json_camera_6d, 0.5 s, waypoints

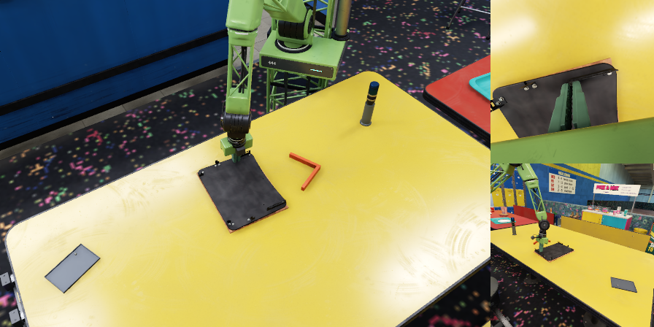R -36 -11 1632, -4 56 82, 90 -33 27, 5. Base. Camera 1971, -3 -68 -73
{"arm": {"position": [-0.036, -0.011, 1.632], "rotation": [-0.427, -0.755, 0.498, 0.904, -0.334, 0.267], "gripper": 0.005}, "base": [0.000, 0.000, 0.000]}

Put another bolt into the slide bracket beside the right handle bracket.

{"arm": {"position": [-0.034, -0.010, 1.633], "rotation": [-0.427, -0.755, 0.498, 0.904, -0.335, 0.267], "gripper": 0.000}, "base": [0.000, 0.000, 0.000]}
